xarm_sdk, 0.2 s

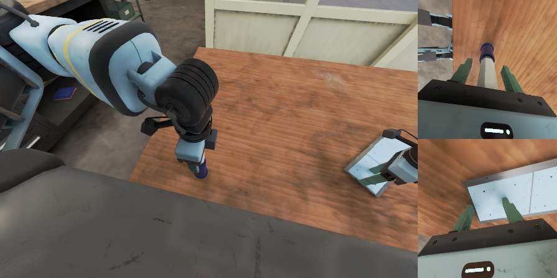R 453 -474 783, -2 3 -100, 71 -70 -3, 64. L 349 78 896, 0 0 -100, 100 2 0, 66. Base. Camera 199 15 1238, 51 12 -85, 22 -97 0
right.set_servo_cartesian([452.7, -473.9, 783.3, -178.1, -0.5, 45.6])
right.set_gripper_position(493)
left.set_servo_cartesian([348.5, 78.5, 895.8, 179.9, 0.2, 91.0])
left.set_gripper_position(507)
base.move(0.0, 0.0, 0.0)

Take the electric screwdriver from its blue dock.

right.set_servo_cartesian([452.8, -473.9, 783.2, -178.1, -0.5, 45.6])
left.set_servo_cartesian([347.5, 78.2, 893.8, 180.0, 0.2, 91.0])
left.set_gripper_position(198)
base.move(0.0, 0.1, 0.0)
